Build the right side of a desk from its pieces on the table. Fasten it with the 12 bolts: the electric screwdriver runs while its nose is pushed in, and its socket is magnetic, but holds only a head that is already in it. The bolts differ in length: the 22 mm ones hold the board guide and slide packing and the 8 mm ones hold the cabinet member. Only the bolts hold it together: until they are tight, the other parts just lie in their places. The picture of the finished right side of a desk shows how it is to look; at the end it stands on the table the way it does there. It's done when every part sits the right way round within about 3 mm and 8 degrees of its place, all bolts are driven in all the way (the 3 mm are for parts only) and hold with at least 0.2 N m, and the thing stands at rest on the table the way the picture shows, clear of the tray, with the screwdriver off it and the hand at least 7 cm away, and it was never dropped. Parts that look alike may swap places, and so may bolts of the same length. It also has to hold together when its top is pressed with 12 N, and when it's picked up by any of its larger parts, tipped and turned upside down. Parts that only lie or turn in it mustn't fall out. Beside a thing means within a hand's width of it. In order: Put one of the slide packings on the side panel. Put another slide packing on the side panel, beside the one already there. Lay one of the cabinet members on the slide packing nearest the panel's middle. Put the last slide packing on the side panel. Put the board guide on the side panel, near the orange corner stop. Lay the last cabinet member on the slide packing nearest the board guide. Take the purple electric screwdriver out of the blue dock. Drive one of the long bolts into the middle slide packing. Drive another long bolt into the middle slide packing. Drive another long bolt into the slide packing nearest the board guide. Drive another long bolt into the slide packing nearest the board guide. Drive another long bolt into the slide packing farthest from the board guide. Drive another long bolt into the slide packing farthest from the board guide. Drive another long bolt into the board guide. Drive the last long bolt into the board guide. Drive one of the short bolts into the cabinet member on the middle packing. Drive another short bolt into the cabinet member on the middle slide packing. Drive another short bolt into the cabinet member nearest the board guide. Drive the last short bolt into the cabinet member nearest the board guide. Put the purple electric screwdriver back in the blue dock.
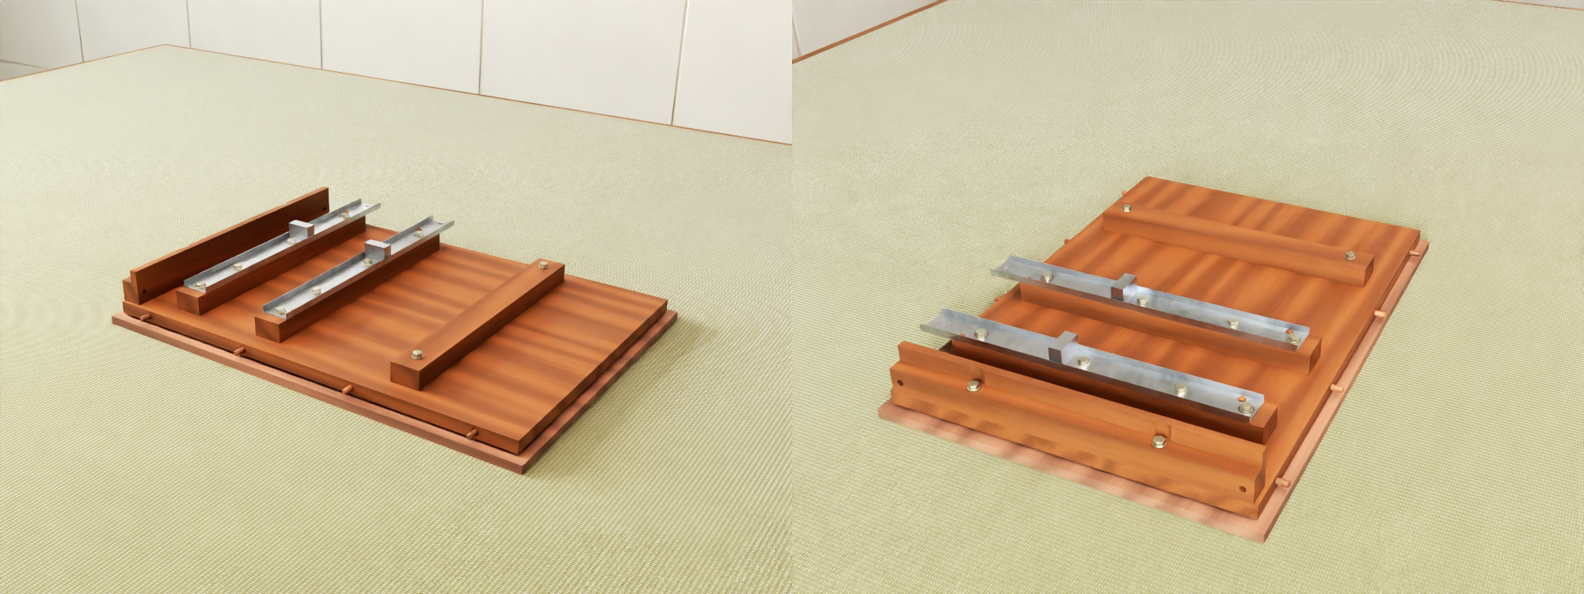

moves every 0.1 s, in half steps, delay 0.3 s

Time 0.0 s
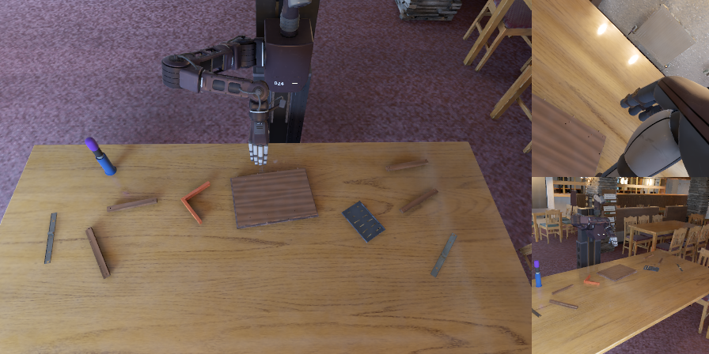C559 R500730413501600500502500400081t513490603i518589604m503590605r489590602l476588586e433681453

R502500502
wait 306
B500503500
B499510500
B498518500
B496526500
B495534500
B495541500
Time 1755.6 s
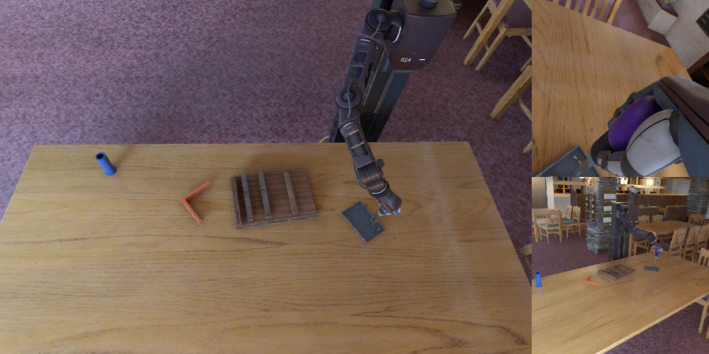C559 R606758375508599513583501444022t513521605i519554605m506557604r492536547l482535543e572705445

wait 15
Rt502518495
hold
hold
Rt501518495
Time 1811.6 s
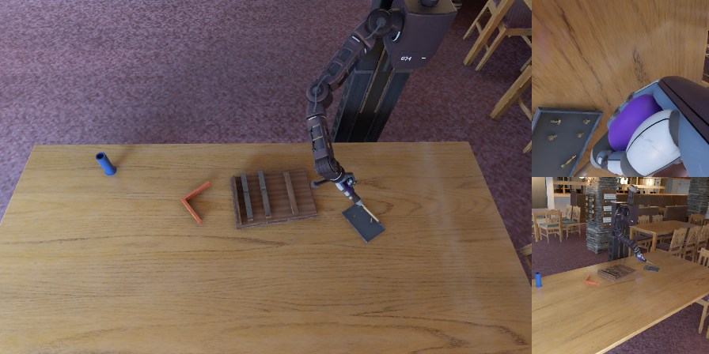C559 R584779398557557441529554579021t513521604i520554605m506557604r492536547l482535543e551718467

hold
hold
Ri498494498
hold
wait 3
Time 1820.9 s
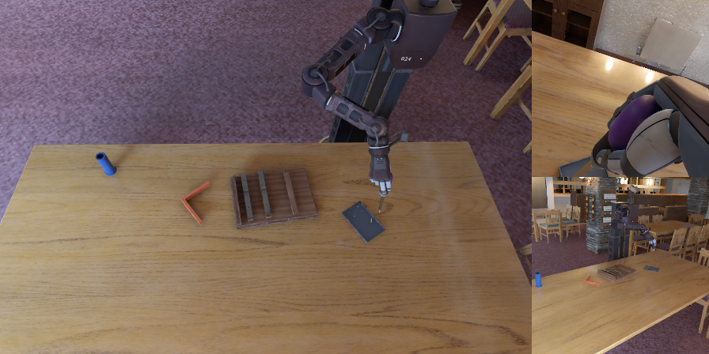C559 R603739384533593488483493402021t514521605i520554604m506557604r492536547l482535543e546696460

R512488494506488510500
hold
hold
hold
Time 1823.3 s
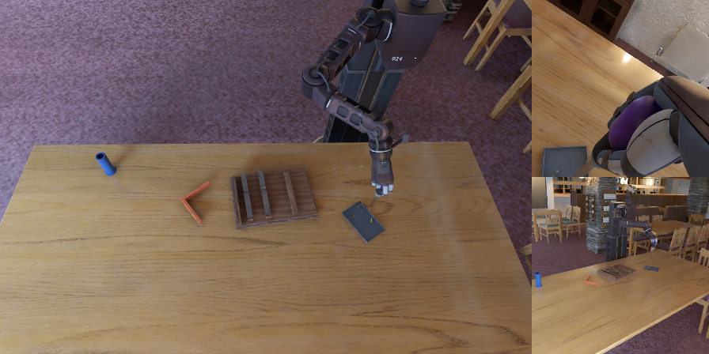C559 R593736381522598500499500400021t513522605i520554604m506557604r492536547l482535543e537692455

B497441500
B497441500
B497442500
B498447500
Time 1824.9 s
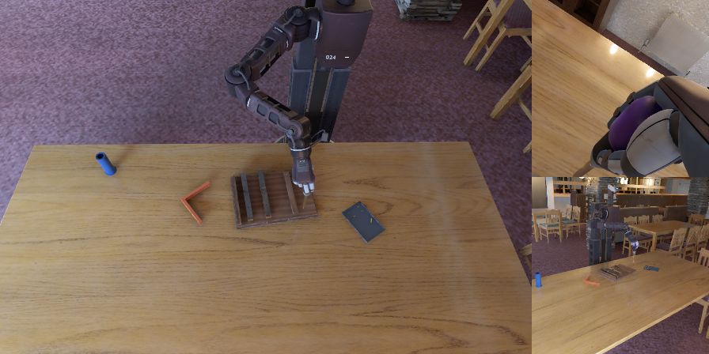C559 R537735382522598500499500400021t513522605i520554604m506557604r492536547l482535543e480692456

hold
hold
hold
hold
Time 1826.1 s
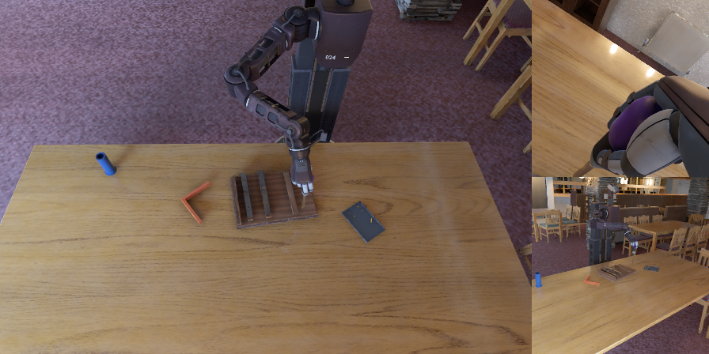C559 R535735383522598500500500400021t513522605i520554604m506557604r492536547l482535543e479692457

R415498543500482502500i498495499
R409498545500480502500
R405498549498480500500i499495499
R405498547500480500500
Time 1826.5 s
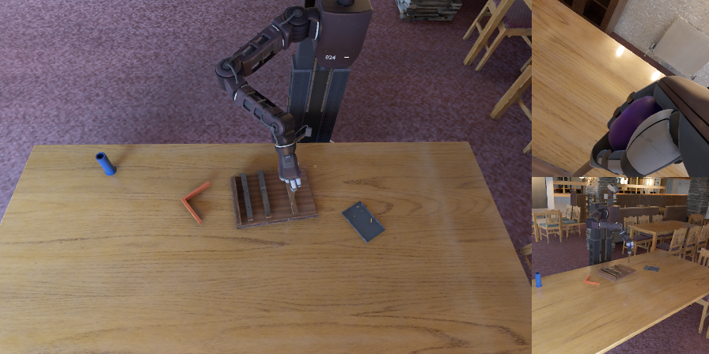C559 R522736389522598502509500400021t513522605i520554604m506557604r492536547l482535543e468691468

R409498545500482500500
R411498543500482502500
R409498543500482502500
R405500545500480502500
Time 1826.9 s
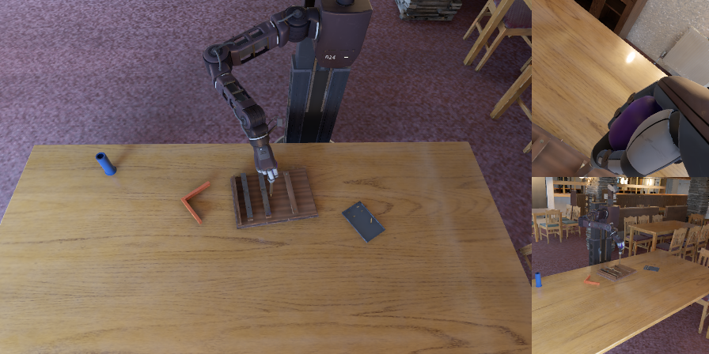C559 R504736398521598504522500403021t513522605i519554605m506557604r492536547l482535543e460688481

R407502545500480500500
R417510541500482500500
R435520535500486502500
R452530525500490502500
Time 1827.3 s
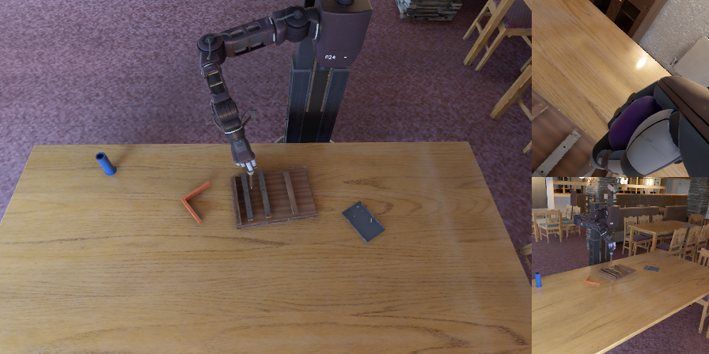C559 R485737406519598506534499406021t513522605i519554605m506557604r492536547l482535543e455686491

R470534516500492502500t500517495
R486528508
R498520504
hold
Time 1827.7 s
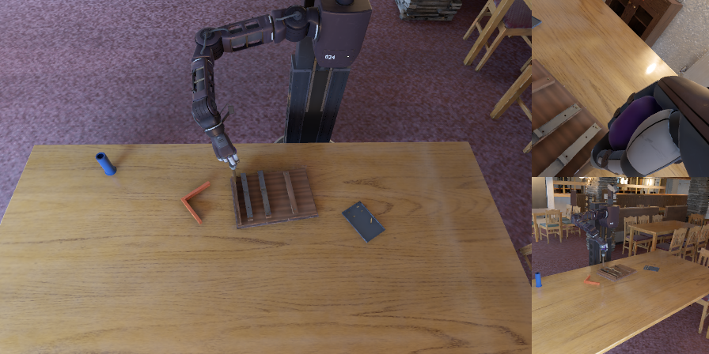C559 R472741412519598508542499409021t513522605i519554605m506557604r492536547l482535543e454687495

hold
hold
hold
hold
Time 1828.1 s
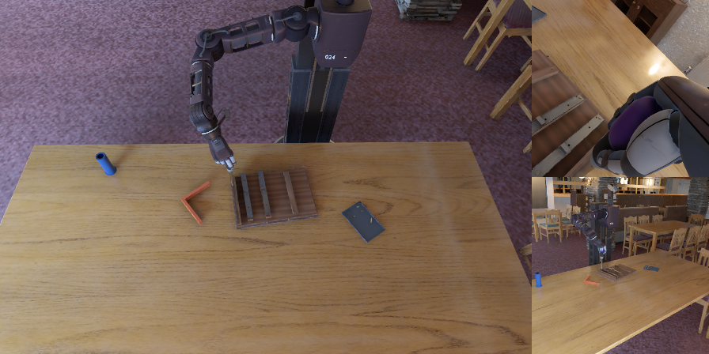C559 R471745413518598508543500410021t513522605i519554605m506557604r492536547l482535543e454688495

hold
hold
hold
hold
hold
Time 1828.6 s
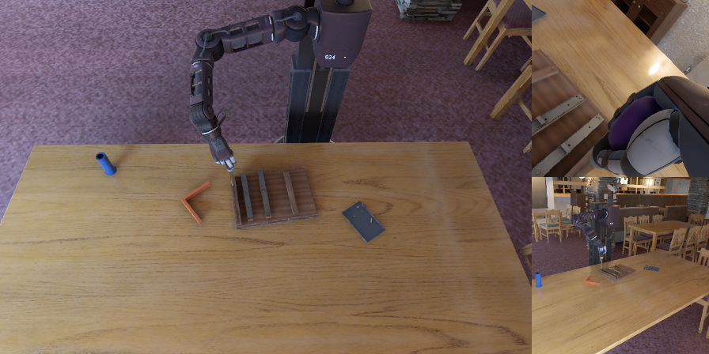C559 R471745413518598508543500410021t513522605i519554605m506557604r492536547l482535543e454688495

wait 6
Rt499517495
hold
hold
hold
Rt501517495
hold
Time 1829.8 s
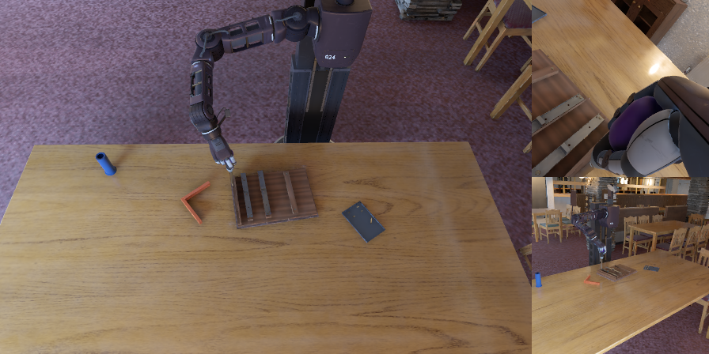C559 R471745413518598508543500410021t512522605i519554605m506557604r492536547l482535543e454688495

hold
hold
hold
hold
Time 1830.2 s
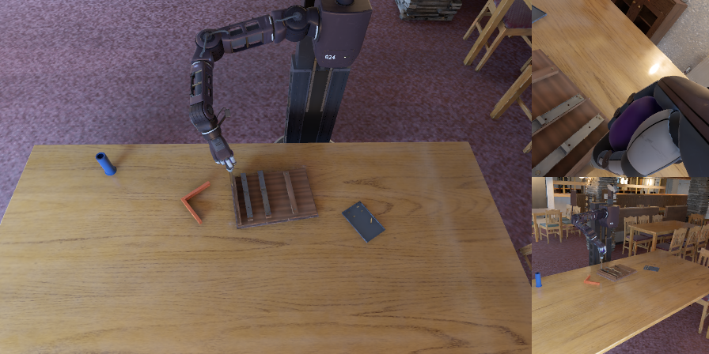C559 R471745413518598508543500410021t512522605i519554605m506557604r492536547l482535543e454688495

hold
hold
hold
hold
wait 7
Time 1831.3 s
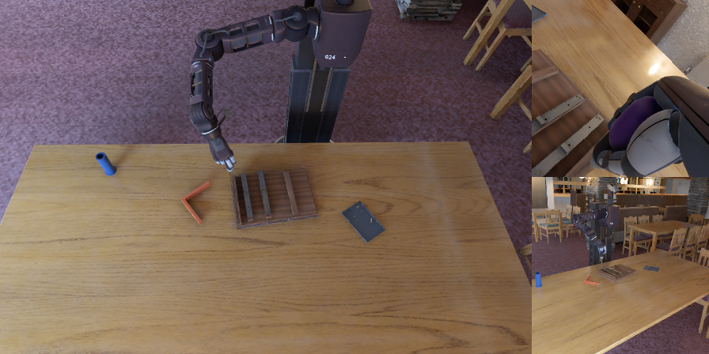C559 R471745413518598508543500410021t512522605i519554605m506557604r492536547l482535543e454688495

hold
hold
hold
Rt502518495
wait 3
Rt500518495
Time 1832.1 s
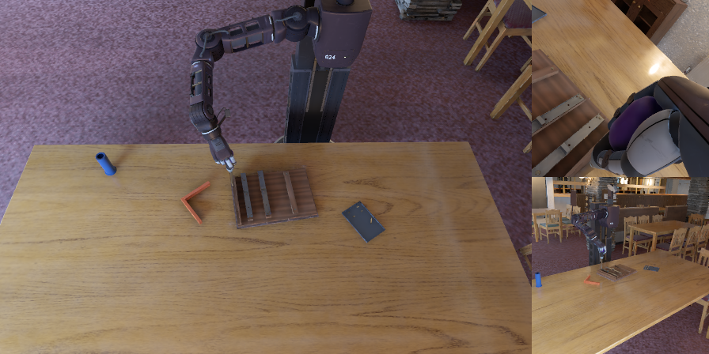C559 R471745413518598508543500410021t513522605i519554605m506557604r492536547l482535543e454688495

hold
hold
hold
hold
hold
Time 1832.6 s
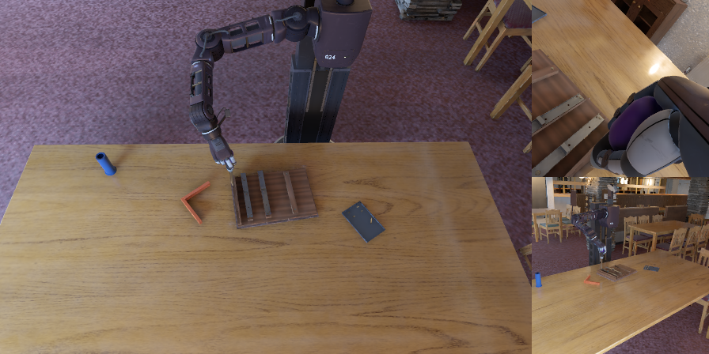C559 R471745413518598508543500410021t513522605i519554605m506557604r492536547l482535543e454688495

hold
hold
hold
hold
hold
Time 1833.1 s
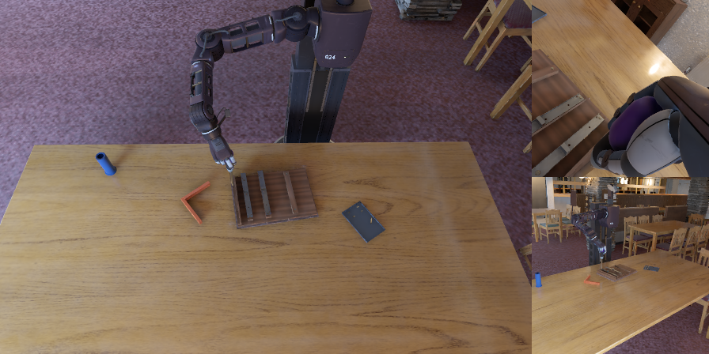C559 R471745413518598508543500410021t513522605i519554605m506557604r492536547l482535543e454688495

hold
hold
hold
hold
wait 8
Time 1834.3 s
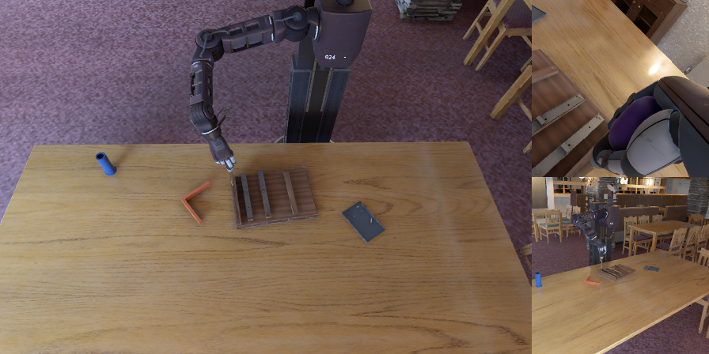C559 R471745413518598508543500410021t513522605i519554605m506557604r492536547l482535543e454688495

hold
hold
hold
hold
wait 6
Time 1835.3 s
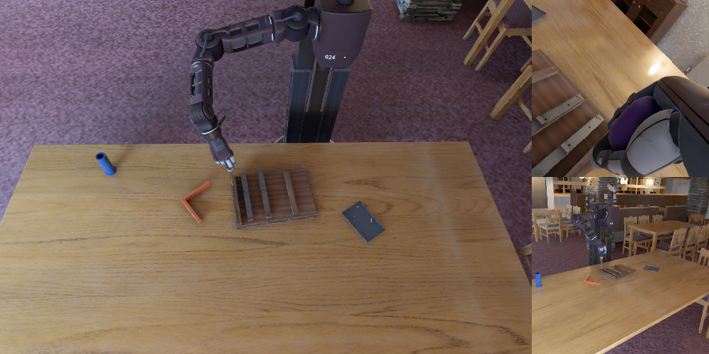C559 R471745413518598508543500410021t513522605i519554605m506557604r492536547l482535543e454688495

hold
hold
hold
hold
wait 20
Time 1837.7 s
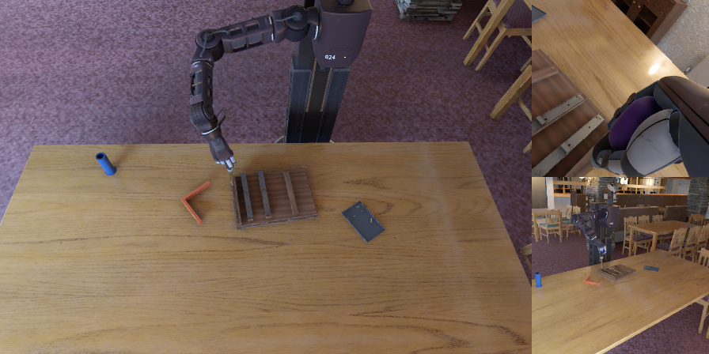C559 R471745413518598508543500410021t513522605i519554605m506557604r492536547l482535543e454688495

hold
hold
hold
hold
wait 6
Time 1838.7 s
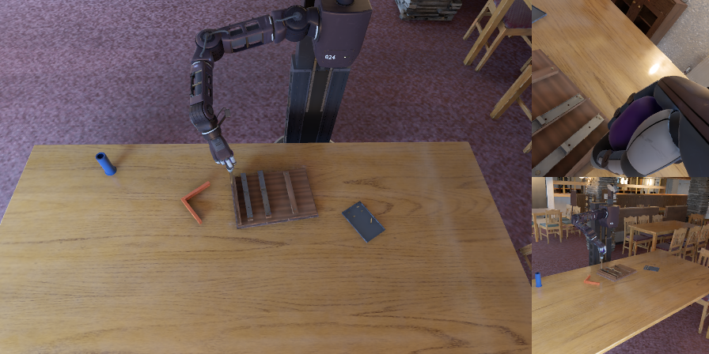C559 R471745413518598508543500410021t513522605i519554605m506557604r492536547l482535543e454688495

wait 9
Ri500496499
hold
hold
hold
hold
hold
hold
hold
hold
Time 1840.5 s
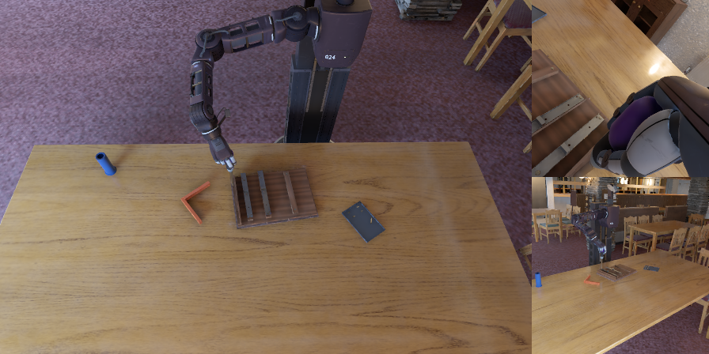C559 R471745413518598508543500410021t513522605i520554605m506557604r492536547l482535543e454688495

hold
hold
hold
hold
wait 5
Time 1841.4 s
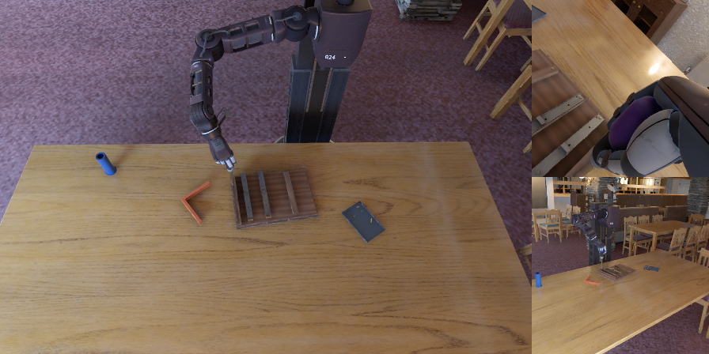C559 R471745413518598508543500410021t513522605i520554605m506557604r492536547l482535543e454688495

hold
hold
hold
hold
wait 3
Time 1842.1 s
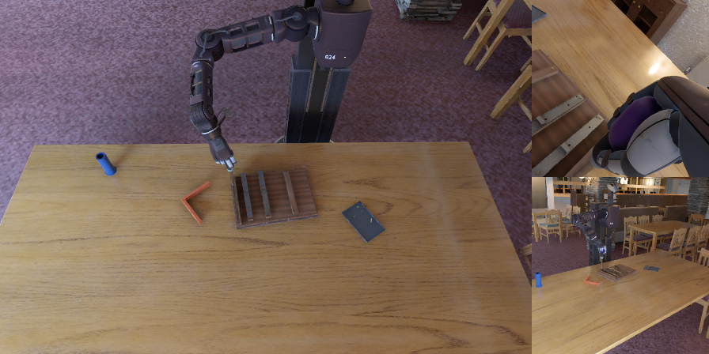C559 R471745413518598508543500410021t513522605i520554605m506557604r492536547l482535543e454688495

hold
hold
Ri499495499
hold
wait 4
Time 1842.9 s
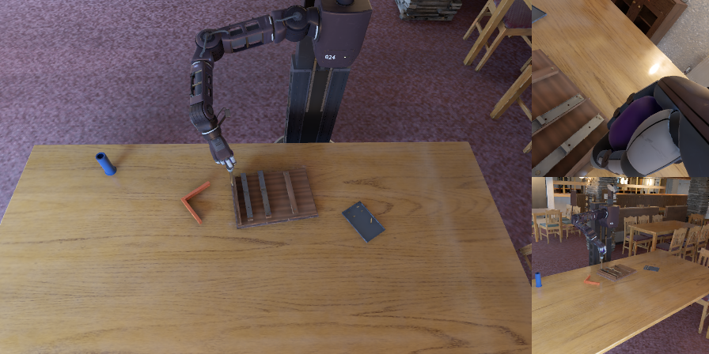C559 R471745413518598508543500410021t513522605i519554605m506557604r492536547l482535543e454688495

Ri499495498
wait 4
Ri499496499
hold
hold
hold
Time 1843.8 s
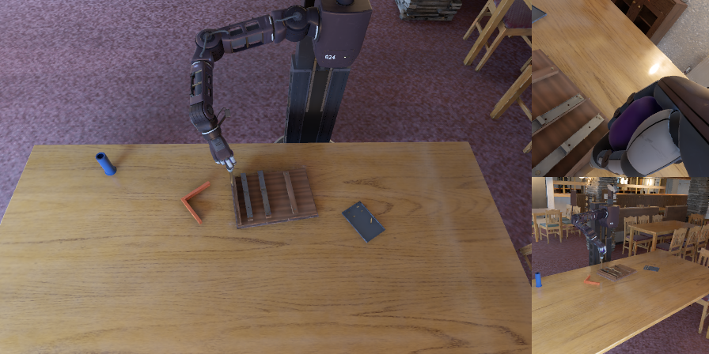C559 R471745413518598508543500410021t513522605i519554605m506557604r492536547l482535543e454688495

hold
hold
hold
hold
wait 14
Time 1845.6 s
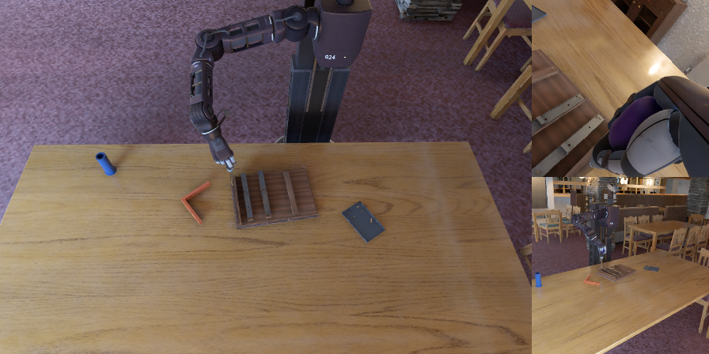C559 R471745413518598508543500410021t513522605i519554605m506557604r492536547l482535543e454688495

hold
hold
hold
hold
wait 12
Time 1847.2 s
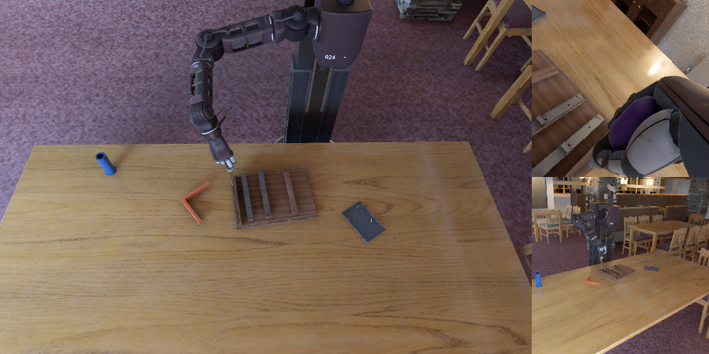C559 R471745413518598508543500410021t513522605i519554605m506557604r492536547l482535543e454688495

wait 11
Rt500518494
hold
hold
hold
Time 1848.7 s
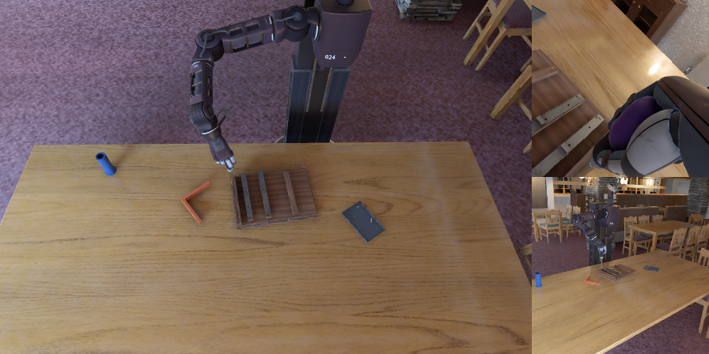C559 R471745413518598508543500410021t513522605i519554605m506557604r492536547l482535543e454688495

hold
hold
hold
hold
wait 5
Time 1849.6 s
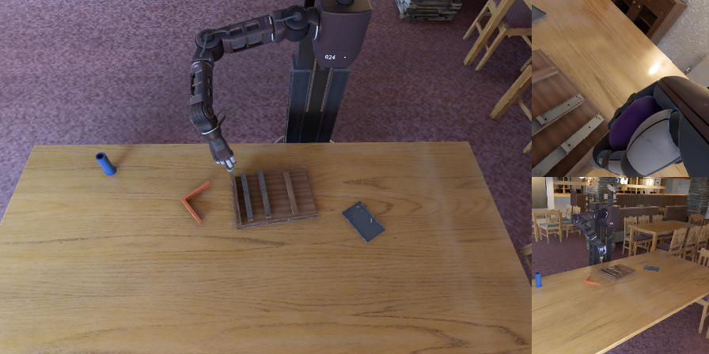C559 R471745413518598508543500410021t513522605i519554605m506557604r492536547l482535543e454688495

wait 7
Ri500495499
hold
hold
hold
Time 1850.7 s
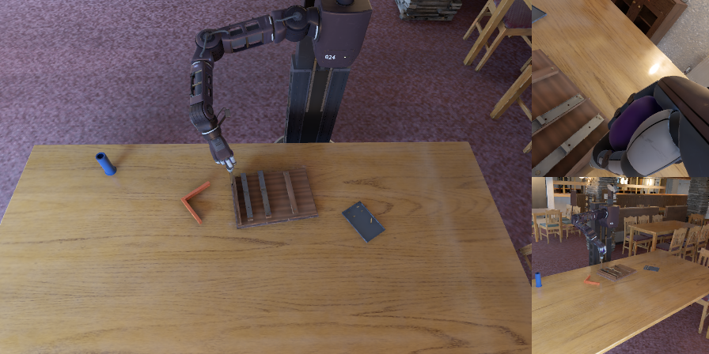C559 R471745413518598508543500410021t513522605i519554605m506557604r492536547l482535543e454688495

hold
R504498502
R504500502
R506502504
R508504504
